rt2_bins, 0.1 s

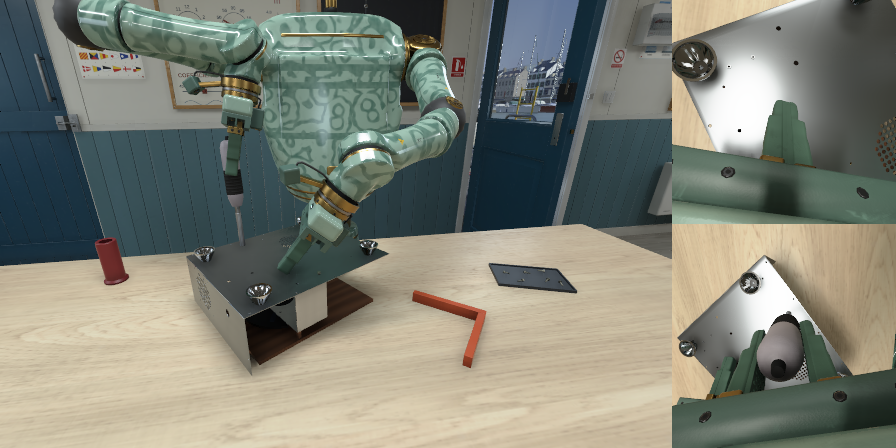R 370 -232 259, 13 -21 -97, -99 -12 -10, 31. L 511 -139 121, -5 -61 -79, -100 8 1, 0. Base. Camera 980 -120 364, -93 13 -35, 14 99 -1

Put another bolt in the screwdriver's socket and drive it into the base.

0 128 128 128 128 128 128 207 128 128 128 128 128 128 255 128 128 128
